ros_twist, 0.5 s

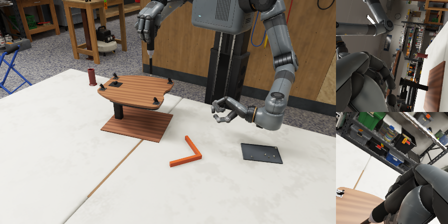R 548 -18 1154, 11 1 -99, 99 7 11, 18, tips 11 28 123, 25 65 124, 6 61 124, -14 43 57. L 476 256 892, 57 -66 -49, 36 74 -57, 0, tips 17 -35 107, 25 -58 109, 6 -44 75, -13 -40 67. Base. Camera 1197 638 1406, -64 -55 -54, -66 75 2

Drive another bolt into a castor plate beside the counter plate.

right_twist: {linear: {x: 0.078, y: -0.194, z: -0.009}, angular: {x: 0.00, y: 0.02, z: -0.33}}
right_gripper: {position: 0.003}
right_thumb: {thumb_x: 0.000, thumb_y: 0.000, thumb_z: 0.000}
right_index: {index_x: 0.000, index_y: 0.000, index_z: 0.000}
right_middle: {middle_x: 0.000, middle_y: 0.000, middle_z: 0.000}
right_ring: {ring_x: 0.000, ring_y: 0.000, ring_z: 0.000}
left_twist: {linear: {x: -0.021, y: 0.147, z: -0.071}, angular: {x: 0.40, y: 0.45, z: 0.31}}
left_gripper: {position: 0.000}
left_thumb: {thumb_x: 0.000, thumb_y: 0.000, thumb_z: 0.000}
left_index: {index_x: 0.000, index_y: 0.000, index_z: 0.000}
left_middle: {middle_x: 0.000, middle_y: 0.000, middle_z: 0.000}
left_ring: {ring_x: 0.000, ring_y: 0.000, ring_z: 0.000}
cmd_vel: {linear: {x: 0.000, y: 0.000}, angular: {z: 0.000}}
